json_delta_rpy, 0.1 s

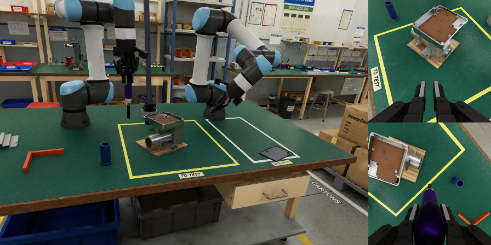R 429 -176 335, 1 4 -100, 71 -71 -2, 34. L 502 190 208, -27 -59 -77, -91 42 -1, 11. Camera 1445 -292 544, -88 32 -36, 32 95 7

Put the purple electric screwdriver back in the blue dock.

{"right": {"position": {"x": 14.2, "y": -16.0, "z": -1.4}, "grip": 0.28}, "left": {"position": {"x": 0.0, "y": -0.1, "z": 0.0}}}
